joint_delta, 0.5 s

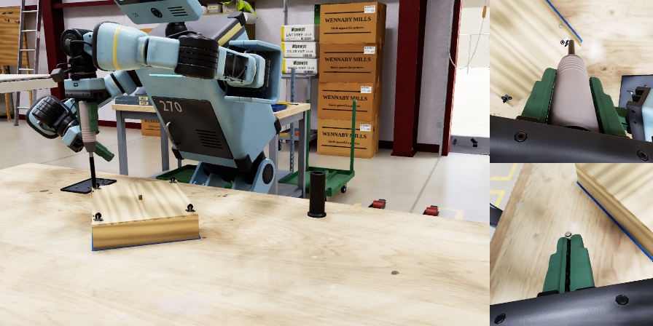R joints 82 31 -60 103 107 -76 120, 407 -9 875, -40 70 -60, 87 50 0, 2. L joints 128 19 -86 91 97 -99 72, 512 61 981, 1 5 -100, -2 -100 -5, 34. Torso joints 373. Base. Camera 1254 1145 1168, -77 -60 -22, -61 79 -1

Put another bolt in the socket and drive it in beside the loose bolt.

R501499500500500500501498 L541517555544542474542467 B500500500
